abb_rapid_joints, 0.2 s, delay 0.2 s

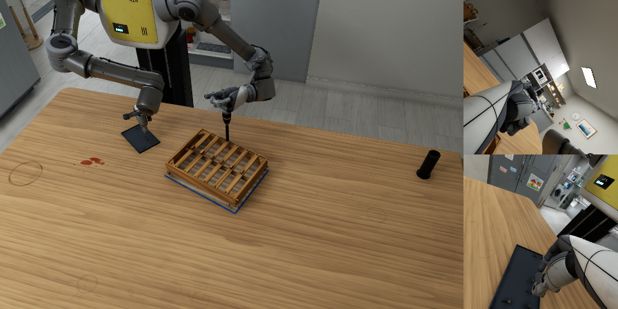R joints 88 -2 -85 77 114 -101 -124, 437 148 812, 3 -3 -100, -76 -65 -1, 0, tips 18 41 122, 19 60 124, 7 47 80, -11 44 72. L joints -17 42 38 121 129 -49 32, 451 420 1045, 20 -97 15, -97 -22 -10, 0, tips 25 -82 121, 25 -85 102, 5 -35 63, -12 -33 58. Torso joints 668. Base. Camera 1395 764 1816, -66 -18 -73, -25 97 -1
T_ROB_R: MoveAbsJ [87.6,-1.6,-84.9,77.0,113.5,-101.3,-124.2], vmax, fine, tool0;
T_ROB_R: g_MoveTo 0.0;
T_ROB_R: Set_thumb [18.2,41.4,122.0];
T_ROB_R: Set_index [19.2,60.3,123.6];
T_ROB_R: Set_middle [6.8,46.7,80.2];
T_ROB_R: Set_ring [-10.9,43.7,71.5];
T_ROB_L: MoveAbsJ [-17.1,42.0,37.6,120.9,129.4,-49.3,32.1], vmax, fine, tool0;
T_ROB_L: g_MoveTo 0.0;
T_ROB_L: Set_thumb [25.0,-82.2,120.5];
T_ROB_L: Set_index [25.0,-85.5,101.9];
T_ROB_L: Set_middle [5.4,-35.2,63.2];
T_ROB_L: Set_ring [-11.9,-32.8,58.4];
Set_torso [667.6];
Set_base [0.0,0.0,0.0];

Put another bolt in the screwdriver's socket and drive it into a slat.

T_ROB_R: MoveAbsJ [87.6,-1.7,-84.8,76.9,113.5,-101.3,-124.2], vmax, fine, tool0;
T_ROB_R: Set_thumb [17.7,41.4,122.0];
T_ROB_R: Set_index [18.6,59.8,123.7];
T_ROB_R: Set_middle [6.7,46.6,79.7];
T_ROB_R: Set_ring [-10.9,43.7,71.0];
T_ROB_L: MoveAbsJ [-17.1,41.4,37.5,120.6,129.7,-49.4,32.1], vmax, fine, tool0;
T_ROB_L: Set_thumb [28.2,-95.3,109.7];
T_ROB_L: Set_index [24.6,-78.8,100.7];
T_ROB_L: Set_middle [5.2,-39.2,60.2];
T_ROB_L: Set_ring [-12.2,-35.0,55.4];
Set_base [0.0,-0.2,0.0];
